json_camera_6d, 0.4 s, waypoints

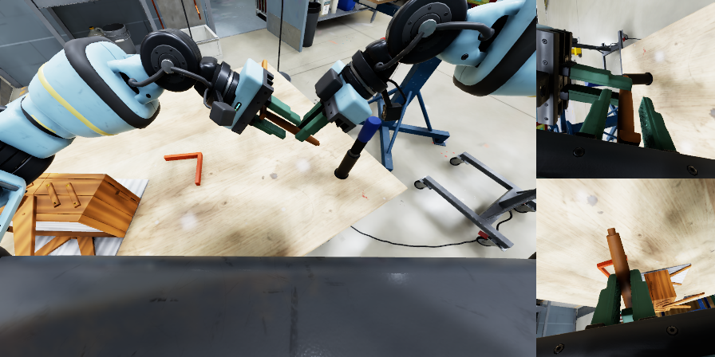R 69 -97 368, -57 43 70, 0 85 -53, 13. L 38 -105 356, 82 31 48, -57 43 70, 34. Base. Head 0 58. Camera 521, 0 -53 -85
{"right": {"position": [0.069, -0.097, 0.368], "rotation": [0.819, 0.307, 0.485, -0.003, 0.848, -0.531], "gripper": 0.013}, "left": {"position": [0.038, -0.105, 0.356], "rotation": [-0.008, 0.849, -0.528, -0.574, 0.428, 0.698], "gripper": 0.034}, "base": [0.000, 0.000, 0.000], "head": [0.005, 1.012]}

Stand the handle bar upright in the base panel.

{"right": {"position": [0.069, -0.097, 0.369], "rotation": [0.819, 0.307, 0.485, -0.003, 0.847, -0.531], "gripper": 0.008}, "left": {"position": [0.038, -0.105, 0.357], "rotation": [-0.009, 0.849, -0.528, -0.574, 0.428, 0.698], "gripper": 0.000}, "base": [0.000, 0.000, 0.000], "head": [0.006, 1.012]}
